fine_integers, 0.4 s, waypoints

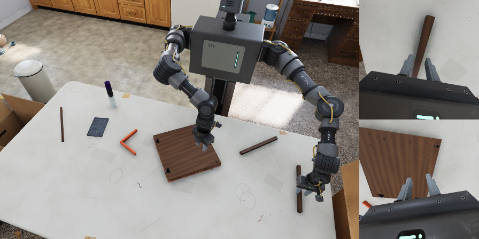R 522 8 157, 0 0 -100, 55 84 0, 36. L 559 548 37, 0 0 -100, 1 -100 0, 32. Base. Camera 1205 92 1166, -62 -19 -76, -30 95 1
52183,791,15653,-8944,-30096,2,3600,55912,54777,3708,31371,125,-72,3200,0,0,0

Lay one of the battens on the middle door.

52169,779,15660,-8944,-30097,-1,3600,55992,54669,1127,31373,104,-60,3200,1,0,-2
